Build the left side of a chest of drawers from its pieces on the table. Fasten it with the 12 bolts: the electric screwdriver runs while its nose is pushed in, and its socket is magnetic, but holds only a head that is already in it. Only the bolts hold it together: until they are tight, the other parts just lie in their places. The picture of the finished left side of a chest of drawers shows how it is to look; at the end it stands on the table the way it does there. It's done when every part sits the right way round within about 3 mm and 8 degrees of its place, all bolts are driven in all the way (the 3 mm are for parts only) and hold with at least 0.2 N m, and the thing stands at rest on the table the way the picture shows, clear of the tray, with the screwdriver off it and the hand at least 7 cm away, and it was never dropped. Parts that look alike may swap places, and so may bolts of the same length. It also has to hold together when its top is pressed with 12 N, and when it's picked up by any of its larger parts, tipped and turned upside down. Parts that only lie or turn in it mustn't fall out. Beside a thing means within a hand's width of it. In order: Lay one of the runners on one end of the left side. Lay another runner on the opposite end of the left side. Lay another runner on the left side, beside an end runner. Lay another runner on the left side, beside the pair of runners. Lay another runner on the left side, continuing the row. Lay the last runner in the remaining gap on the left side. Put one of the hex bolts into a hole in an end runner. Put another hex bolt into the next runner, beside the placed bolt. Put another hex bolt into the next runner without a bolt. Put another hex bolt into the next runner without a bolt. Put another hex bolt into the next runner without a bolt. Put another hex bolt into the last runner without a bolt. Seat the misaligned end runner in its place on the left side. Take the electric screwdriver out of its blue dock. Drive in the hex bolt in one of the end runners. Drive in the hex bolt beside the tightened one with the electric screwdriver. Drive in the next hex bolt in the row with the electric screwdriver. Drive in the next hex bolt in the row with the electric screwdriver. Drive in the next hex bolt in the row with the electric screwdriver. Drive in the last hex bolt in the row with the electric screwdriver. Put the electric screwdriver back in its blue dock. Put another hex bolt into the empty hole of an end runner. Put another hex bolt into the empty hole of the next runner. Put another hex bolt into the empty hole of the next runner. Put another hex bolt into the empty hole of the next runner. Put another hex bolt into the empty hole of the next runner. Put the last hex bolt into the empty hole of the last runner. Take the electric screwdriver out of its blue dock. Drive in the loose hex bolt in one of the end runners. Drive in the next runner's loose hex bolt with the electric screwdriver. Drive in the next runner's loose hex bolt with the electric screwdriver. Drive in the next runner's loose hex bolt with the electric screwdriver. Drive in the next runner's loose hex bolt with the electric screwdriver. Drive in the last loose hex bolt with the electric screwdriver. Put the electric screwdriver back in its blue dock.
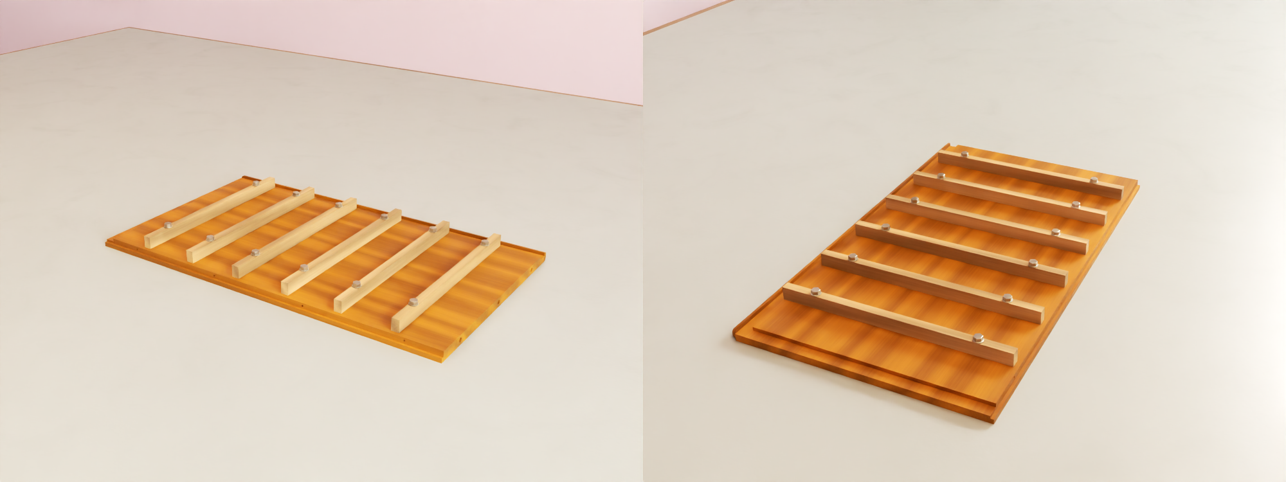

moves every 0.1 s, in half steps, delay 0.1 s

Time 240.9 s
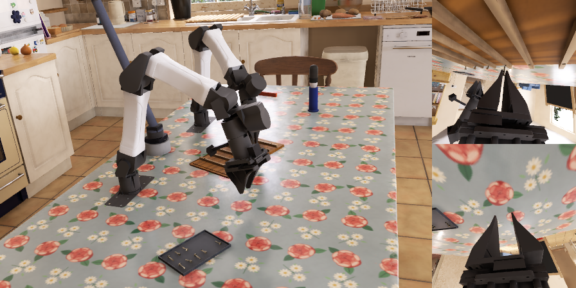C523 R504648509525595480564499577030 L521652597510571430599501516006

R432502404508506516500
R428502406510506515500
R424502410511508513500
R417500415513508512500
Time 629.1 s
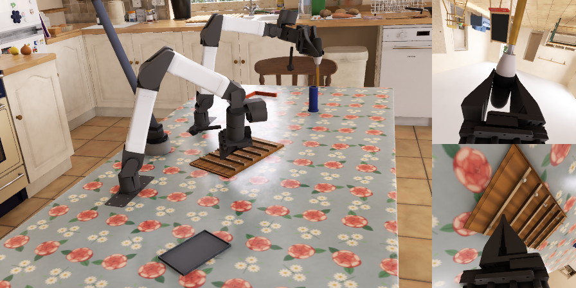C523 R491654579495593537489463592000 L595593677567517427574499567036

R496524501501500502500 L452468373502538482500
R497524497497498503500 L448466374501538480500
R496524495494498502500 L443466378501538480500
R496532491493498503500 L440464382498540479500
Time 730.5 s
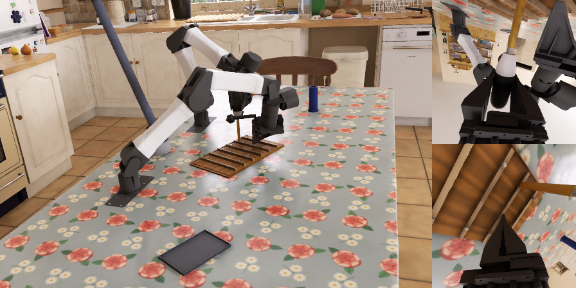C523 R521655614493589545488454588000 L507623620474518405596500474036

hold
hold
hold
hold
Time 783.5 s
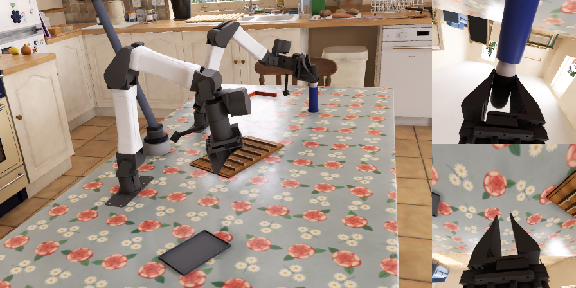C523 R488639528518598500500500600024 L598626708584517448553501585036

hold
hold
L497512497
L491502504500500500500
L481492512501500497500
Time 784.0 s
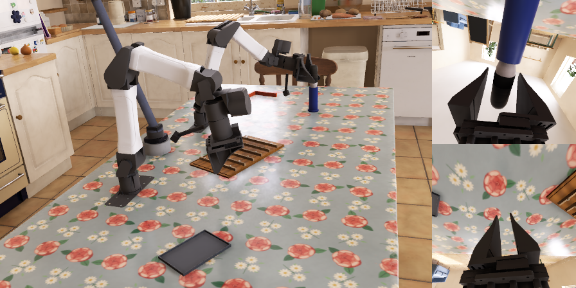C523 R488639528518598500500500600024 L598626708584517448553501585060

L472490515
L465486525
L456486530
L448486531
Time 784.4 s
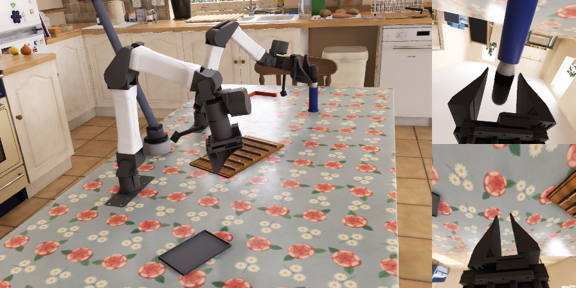C523 R488639528518598500500500600024 L594626711584517448553501585060

L443492529
L442496527
L450500522
L462500517
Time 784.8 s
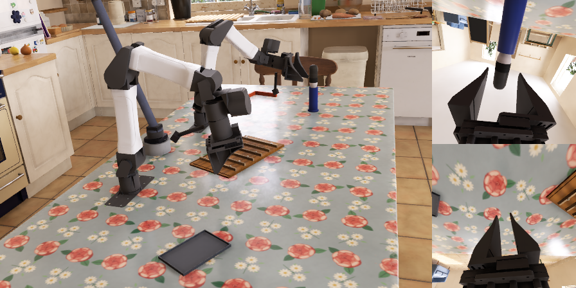C523 R488639528518598500500500600024 L585625717584516448553499585060

L475498508
hold
hold
hold
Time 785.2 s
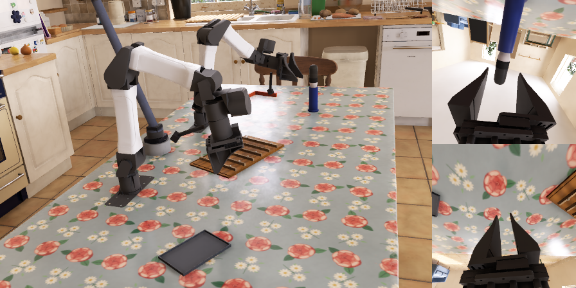C523 R488639528518598500500500600024 L582625719584517448553499585060

hold
hold
hold
hold
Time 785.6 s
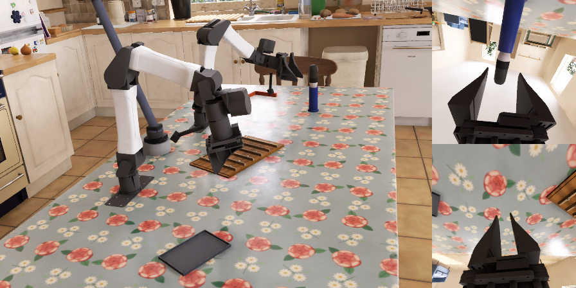C523 R488639528518598500500500600024 L582625719584517448553499585060

hold
hold
hold
hold
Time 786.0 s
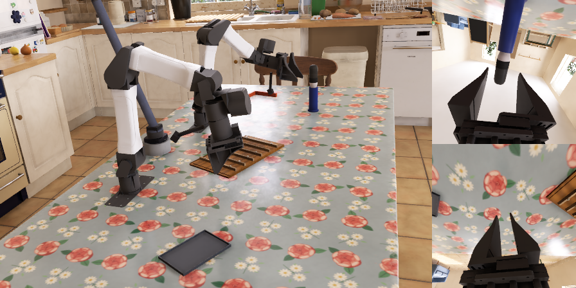C523 R488639528518598500500500600024 L582625719584517448553499585060

done
